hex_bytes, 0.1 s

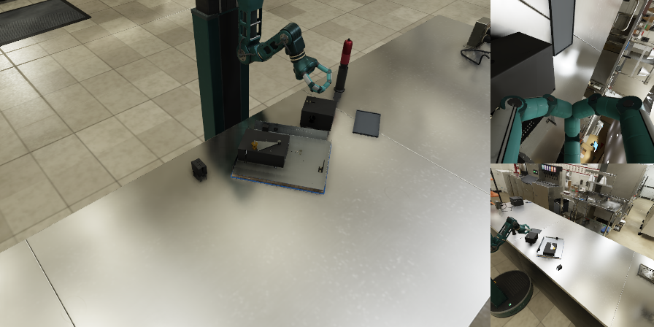R 296 793 1213, 64 46 -62, 16 -87 -47, 0, tips 0 -8 135, 7 4 134, -8 4 134. Base. Camera 932, 0 69 72, 100 0 0

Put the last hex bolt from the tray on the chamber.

7F17E87FA813749993FFF800800800800800800800800800800800800
